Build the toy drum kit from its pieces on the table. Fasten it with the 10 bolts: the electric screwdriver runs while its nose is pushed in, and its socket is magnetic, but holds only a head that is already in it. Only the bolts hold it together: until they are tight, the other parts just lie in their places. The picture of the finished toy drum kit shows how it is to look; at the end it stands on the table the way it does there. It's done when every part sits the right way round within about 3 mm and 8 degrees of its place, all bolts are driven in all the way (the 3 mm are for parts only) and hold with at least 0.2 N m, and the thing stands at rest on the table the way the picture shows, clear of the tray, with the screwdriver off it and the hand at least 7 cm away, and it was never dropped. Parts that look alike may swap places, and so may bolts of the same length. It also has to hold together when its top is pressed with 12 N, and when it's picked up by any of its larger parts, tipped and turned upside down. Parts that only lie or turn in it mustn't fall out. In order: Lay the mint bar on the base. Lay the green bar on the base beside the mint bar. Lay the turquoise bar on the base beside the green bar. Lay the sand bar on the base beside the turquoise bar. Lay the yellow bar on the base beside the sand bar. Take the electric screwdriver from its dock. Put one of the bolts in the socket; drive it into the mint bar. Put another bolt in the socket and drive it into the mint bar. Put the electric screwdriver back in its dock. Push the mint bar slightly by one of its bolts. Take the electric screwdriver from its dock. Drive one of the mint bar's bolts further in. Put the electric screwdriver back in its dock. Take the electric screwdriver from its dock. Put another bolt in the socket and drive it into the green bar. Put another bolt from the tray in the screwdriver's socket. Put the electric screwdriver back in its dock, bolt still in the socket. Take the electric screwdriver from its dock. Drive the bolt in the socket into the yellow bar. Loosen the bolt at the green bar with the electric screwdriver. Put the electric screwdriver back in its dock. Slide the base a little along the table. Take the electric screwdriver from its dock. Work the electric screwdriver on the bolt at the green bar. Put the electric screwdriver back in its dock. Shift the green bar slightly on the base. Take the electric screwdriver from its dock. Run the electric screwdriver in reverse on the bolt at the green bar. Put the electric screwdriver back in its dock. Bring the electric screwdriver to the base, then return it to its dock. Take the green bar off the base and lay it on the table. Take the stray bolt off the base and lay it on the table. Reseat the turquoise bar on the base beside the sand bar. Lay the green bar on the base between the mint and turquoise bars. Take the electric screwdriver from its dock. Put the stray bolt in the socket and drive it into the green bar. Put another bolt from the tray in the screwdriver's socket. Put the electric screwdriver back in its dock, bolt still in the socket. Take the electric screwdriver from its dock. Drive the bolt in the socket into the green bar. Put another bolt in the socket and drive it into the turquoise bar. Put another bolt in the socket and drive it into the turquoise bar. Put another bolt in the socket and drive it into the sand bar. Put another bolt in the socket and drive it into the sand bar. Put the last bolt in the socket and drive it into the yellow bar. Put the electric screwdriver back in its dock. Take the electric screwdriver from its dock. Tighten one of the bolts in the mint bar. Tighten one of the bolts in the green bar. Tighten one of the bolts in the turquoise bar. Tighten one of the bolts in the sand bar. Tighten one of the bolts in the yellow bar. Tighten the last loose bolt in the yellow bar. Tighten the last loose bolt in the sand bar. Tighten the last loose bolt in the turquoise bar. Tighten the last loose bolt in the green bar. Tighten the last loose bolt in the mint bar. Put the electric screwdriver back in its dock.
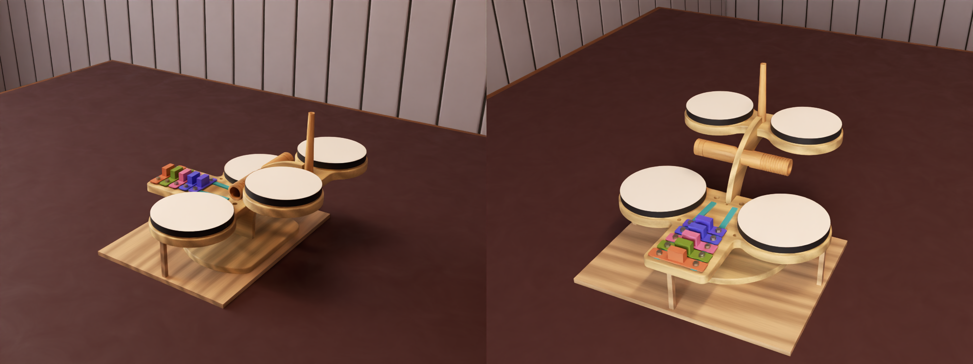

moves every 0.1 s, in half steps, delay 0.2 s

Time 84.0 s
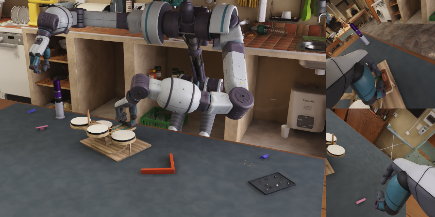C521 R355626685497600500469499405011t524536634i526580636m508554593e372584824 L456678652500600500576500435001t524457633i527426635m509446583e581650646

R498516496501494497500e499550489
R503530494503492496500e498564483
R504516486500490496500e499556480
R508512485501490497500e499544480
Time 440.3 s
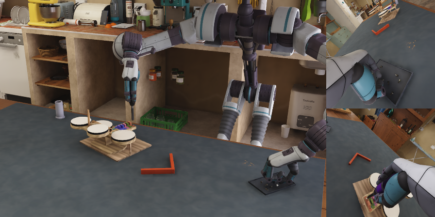C521 R464642652498600502489502401026t521534653i534579654m509581654e448624783 L604693553498600503600502493000t524455633i527428636m509446593e713612616

L501512502
L500508500
hold
hold
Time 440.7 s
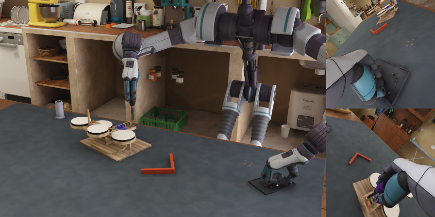C521 R464642652498600502488502401026t521534653i534579654m509581654e448624783 L605695554498600504600502493000t524455633i527429635m509446593e713613616

Rt503521494
hold
hold
Li499499501
Rt502522494
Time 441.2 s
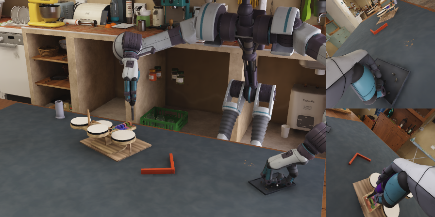C521 R464642652498600502489502401026t522534653i534580654m509581654e448624783 L605695554498600504600502493000t524455633i527429635m509446593e713613616

L500502500i499498501
Lt499500501
L497500499
hold
Rt502521494
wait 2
Lt501500500
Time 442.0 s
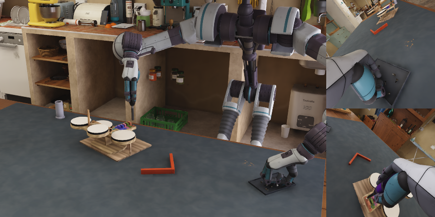C521 R464642652498600502488502401026t522534653i534579654m509580654e448624783 L604695554498600504600502493000t524455634i527428635m509446593e713613616

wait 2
Lt500498500i500501501
Lt500495500i501505500
hold
Lt500496500i501505500
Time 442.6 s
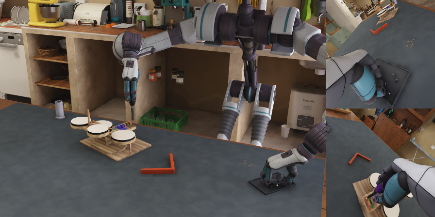C521 R464642652498600502488502401026t522534653i534579654m509580654e448624783 L604695554498600504600502493000t524453633i527429636m509446593e713613616

L502496499t500499499i500501499
Lt500499499i500501499m500500497
L500502500i500502499m500500496
hold
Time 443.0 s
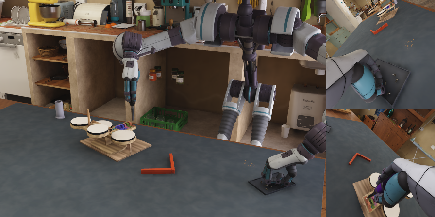C521 R464643652498600502489502401026t522534653i534579654m509580654e448624783 L604695553498600504600502493000t524450633i528433635m509446592e713613616

Li500501500m500500497
Lt500499500
hold
hold
hold
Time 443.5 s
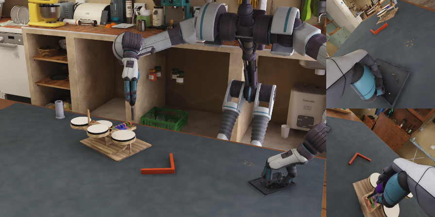C521 R464642652498600502488502401026t522534653i534580654m509581654e448624783 L604695554498600504600502493000t524450633i528434635m509445587e713613616

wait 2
Rt502522494
hold
Lt500498499i500501499m500500499
L500498500m500500498
L499492498
Rt502521494 L499488498i500502499m500500498
L499488498
L500490500
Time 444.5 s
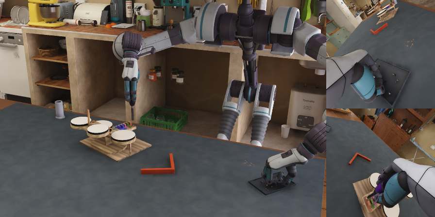C521 R464643652498600502488502401026t522534653i534580654m509581654e448624783 L604694553498600504600502493000t524450633i528433635m509445585e713613616

L500492500
Rt502522494
hold
hold
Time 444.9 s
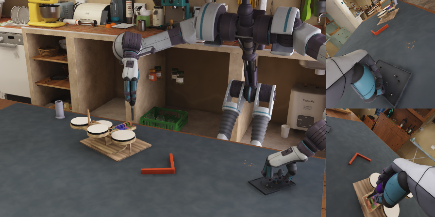C521 R464643652498600502489502401026t522534653i534579654m509580654e448624783 L604693553498600504600502493000t524450633i528434635m509445584e713612616

hold
hold
Rt502521494
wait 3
Rt502522494 L498500501
L497498502498502501500
L494496506497502502500
L489492509494500501500
L483488511489500502500e507488500
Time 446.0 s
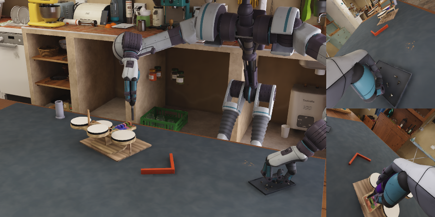C521 R464643652498600502488502401026t522534653i534580654m509581654e448624783 L603692554497600502600503492000t524450633i528434635m509445584e713612616

L475482513488502503500
L471480513486502504500
L466476517482502504500
R503496498 L461472520480502505500
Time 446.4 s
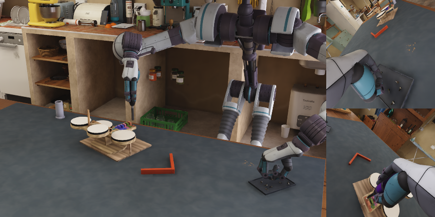C521 R464643652498600502488502401026t522534653i534580654m509581654e448624783 L598689556496600494600504491000t524450633i528434635m509445584e715610617

R507492493t502521494 L454466524476502508500
R516486483 L447462528472502508500
R526480470 L440462532469504507500e502486496
R539472457 L436462533468504508500
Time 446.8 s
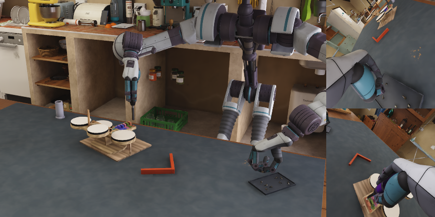C521 R466641650498600502488502401026t522534653i534579654m509580654e448625780 L589682560491597477599506489000t524450633i528434635m509445584e716609617

R550466443 L436464530466504509500
R557462436498498501500 L438466529464504511500
R560460434 L435468528465504512500
R560460434 L434470529463504513500
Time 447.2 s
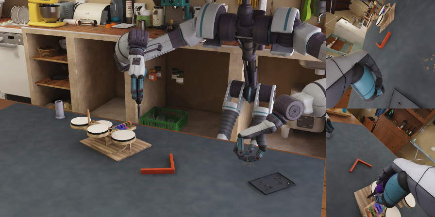C521 R475635639498600502489501401026t522534653i534579654m509581654e449631762 L575674565485588455598508484000t524449633i528434635m509445584e715609616

R559462435 L436474530464504513500
R559466435 L439482531465504512500
R559466435 L439484531463504513500
R560464437 L438486529464502513500
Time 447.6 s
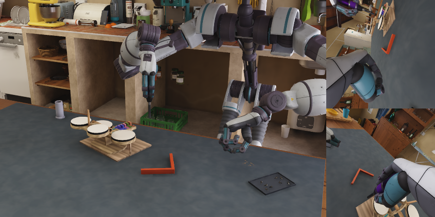C521 R487628626498600502489501401026t522534653i534579654m509580654e452633740 L561668570477573436597512479000t524449633i528434635m509445584e710619616

R557462444 L440492528465502515500
R558460445497500499500 L440494528465504515500e462584526
R561464439 L441498527465504515500
R567470433 L441498523466502514500
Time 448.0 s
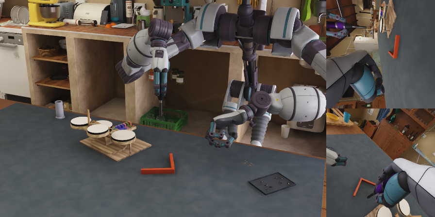C521 R500621613498600501489501401026t522534653i534579654m509580654e457632720 L548665576469552421595516473000t524449633i528434635m509445584e703635620

R570480431 L440506521471502513500
R567486433 L443506519474502511500
R560498437 L453506520478502509500
R552510444 L462506519479502508500e466556536
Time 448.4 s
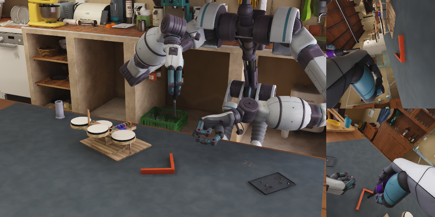C521 R513616599498600501489501401026t522534653i534579654m509580654e466629701 L535664580463532413593519468000t524449633i528434635m509445584e693652627

R545524451 L467506516482502509500
R535530462 L472506512485502507500
R524534474 L479506511489500505500
R516526483 L485502507492500505500
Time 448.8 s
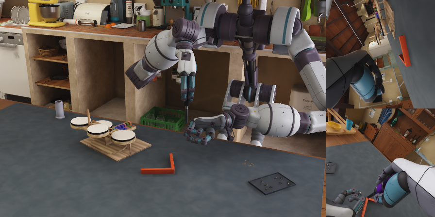C521 R523621588498600501489501401026t522534653i534579654m509581654e473630692 L528665583460519410591519464000t524449633i528434635m509445584e686663634

R510522489t503522494 L489500505495500503500
R508514495 L493498504497500502500
hold
hold
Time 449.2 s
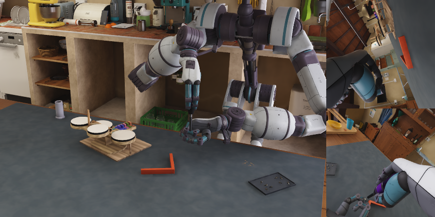C521 R526626585498600501489501401026t522534653i534580654m509580654e475632692 L525664584460514409591520463000t524449633i528434635m509445584e683667637

Rt502521494
hold
hold
hold
R500498500
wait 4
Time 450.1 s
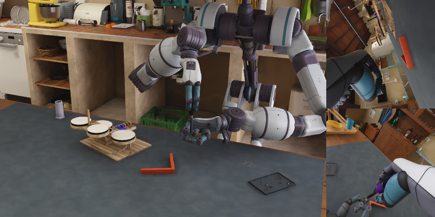C521 R526626585498600501489500401026t522534653i534579654m509580654e475633692 L525664584460513409591520463000t524449633i528434635m509445584e683668638

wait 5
R500498500
R498508501
R496518500
R495526503
R497526502e493510516
R499522503
R498514501
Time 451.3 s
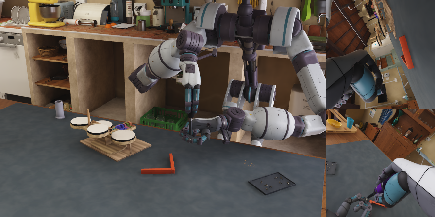C521 R525631585498600501489500401026t522534653i534579654m509580654e475635694 L525664584460513409591520463000t524449633i528434635m509445584e683667638

R501510502
R501506502
R503504501 L500498500
R500504500
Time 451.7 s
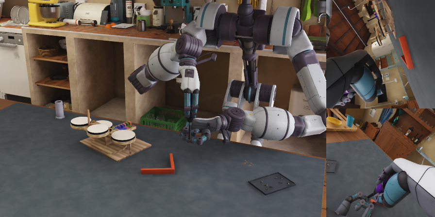C521 R525634586498600500489500401026t522534653i534579654m509580654e475636696 L525665584460513409591520463000t524450633i528434635m509445584e683668638

R500504500
R500502500t501522494
hold
hold
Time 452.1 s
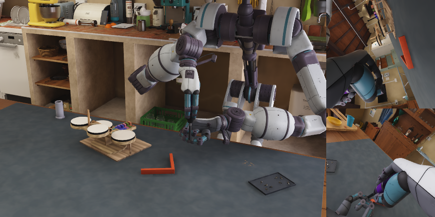C521 R525635586498600500489500401025t522534653i534579654m509580654e475636696 L525665584460513409591520463000t524450633i528434635m509445584e683668638

hold
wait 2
Rt503521494
Lt500497498m500500499
Lm500500498
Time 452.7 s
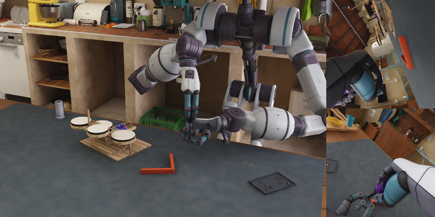C521 R525634585498600500489500401025t522534653i534579654m509581654e475636696 L525664584460513409591520463000t525450633i528434635m509445584e683668638

Rt502522494
Li500502499
hold
hold
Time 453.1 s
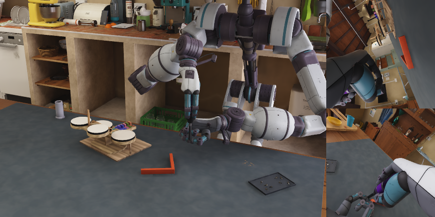C521 R525634585498600500489500401025t522534653i534579654m509581654e475636696 L525664584460513409591520463000t525450633i528434635m509445582e683668638

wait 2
R500494500
R500488500
R501488502
hold
R499496503
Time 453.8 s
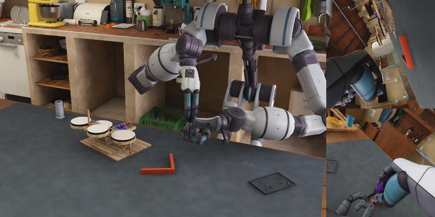C521 R525633586498600501489500401025t522534653i534579654m509581654e475636695 L525664584460513409591520463000t524450633i528434635m509445582e683667638

R498498501
R500500500
R502502499
R504504500
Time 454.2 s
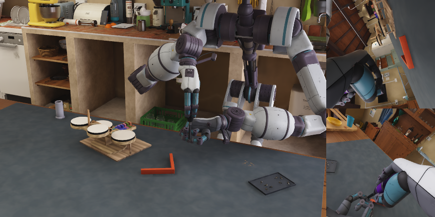C521 R525633586498600501489500401025t522534653i534579654m509581654e475636695 L525664584460513409591520463000t524450633i528434635m509445582e683667638

R503506501 Lt500497499
R501508502
R500510500 L500498500499500498500
R500510500 L500496500498500497500
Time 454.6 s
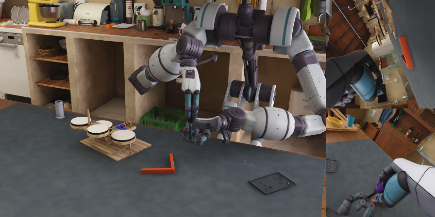C521 R525635586498600500489500401025t522534653i534579654m509581654e475637696 L525665584460514409591520463000t525450633i528434635m509445582e683667638

L499494498496500493500
R501506502 L499494498494502487500
L502494499493502481500t499497498
Rt503522494 L502496499492500479500
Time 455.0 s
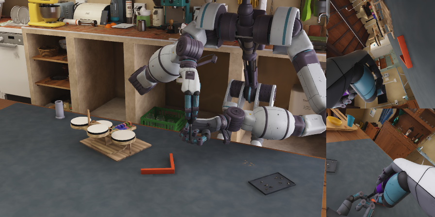C521 R525635586498600500489500401025t521534653i534579654m509581654e475637696 L525665584460513409592514462000t525450633i528434635m509445582e683664634

L500498500493500481500
L500498500500500496500i501503498m500499499
L500496500508500514500t498498499m500499498
Rt503523493i498490497 L499498503513500525500m500500499e501550544
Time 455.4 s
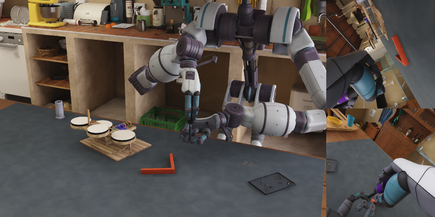C521 R525635586498600500489500401025t522534653i534579654m509580654e475637696 L525664584462513408592503462000t526449632i528434635m509445582e683657628

L500496500512500528500i500503499
L500496500510500527500
L501496502507500522500t499497499
R500500500 L501498502503500508500m500499499
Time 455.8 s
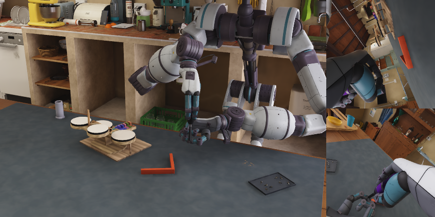C521 R525635586498600500489500401025t522534653i533579654m509580654e475637696 L525664584459514410590523463000t525450633i528434635m509445581e683669638

R500496500 L502496499497498495500t500496498i501503498m500499498
R499494498 L502496499495498489500i500502499
R498494501 L501500502495500489500m500501500
R498492501 Lm500501502
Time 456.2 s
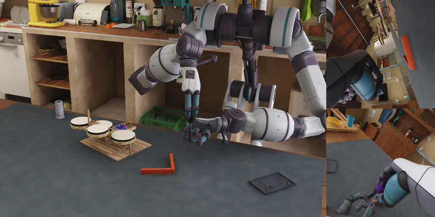C521 R525635585498600500489500401025t522534653i533579654m509580654e475637695 L525664584460513409590522463000t525450633i528435635m509444579e683669639

R499488503
R499484503
R499480503 Lm500500501
R500474500t502523493
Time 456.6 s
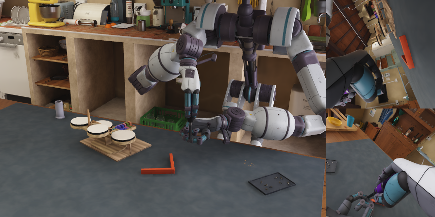C521 R525633586498600500489500401025t522534653i533580654m509580654e475636695 L525664584460513409591520463000t525449633i528435635m509445581e683667637

R503468498
R502470499 Lt500496498m500499498
R501478502
R499486503 L500500500m500499498
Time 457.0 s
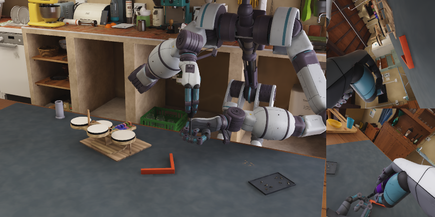C521 R525627586498600501489500401025t522534653i533579654m509580654e475634693 L525664584460513409591520463000t524449633i528435635m509444581e683667637

Li500503499
Lm500500499
hold
hold
hold
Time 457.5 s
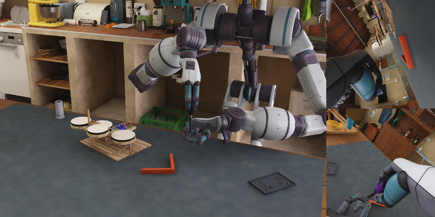C521 R525626586498600501489500401025t522534653i533579654m509580654e475633692 L525664584460513409591520463000t524449633i528436635m509444579e683667637

hold
hold
hold
hold
hold
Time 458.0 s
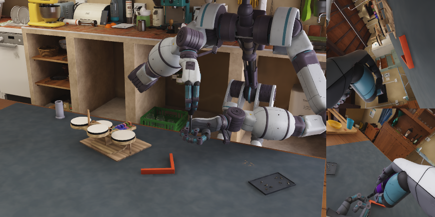C521 R525626586498600501489500401025t522534653i533579654m509580654e475633692 L525664584460513409591520463000t524449633i528436635m509444579e683667637

hold
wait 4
Rt501523493
hold
hold
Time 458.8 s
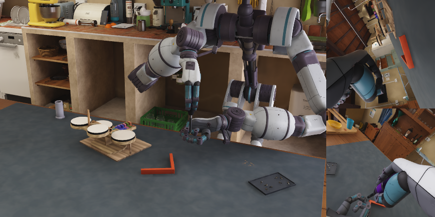C521 R525626586498600501489500401025t522534653i533579654m509581654e475633692 L525664584460513409591520463000t524449633i528436635m509444579e683667637

Rt502523493
hold
hold
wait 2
R497492502
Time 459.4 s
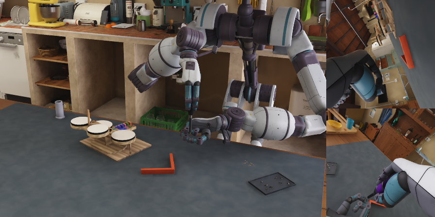C521 R525626586498600501489500401025t521534653i533579654m509581654e475633692 L525664584460513409591520463000t524449633i528436635m509444579e683667637

R494482506
R486470516
R476460526e478478514
R462458540
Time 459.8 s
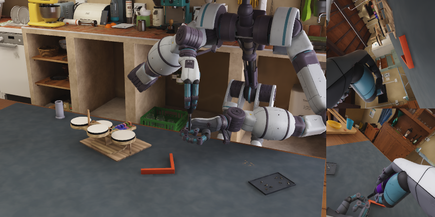C521 R524623587498600500489500401025t521534653i533579654m509581654e474632693 L525664584460513409591520463000t524449633i528436635m509444579e683667637

R448462556t503523493
R437478565 Li500502499
R433490567 L502500499t500500499i500498500m500501505
R433506570 L510498496505500497500t500504500i499494501m500499508
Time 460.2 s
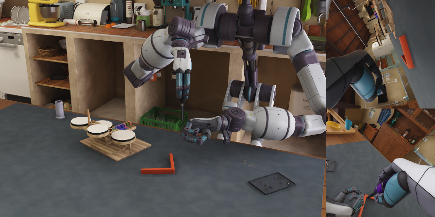C521 R512616600498600500489500401025t522534653i533579654m509581654e466629701 L525664584460513409591520462000t524449633i528436635m509444579e683667637

R432516576 L526498489512502493500t500506500i499493501m500501511
R427524580 L548494482520502487500m500502507
R426530581 L568494477532504483500m500501505
R429534579e461502616 L579492475537504480500e576358425
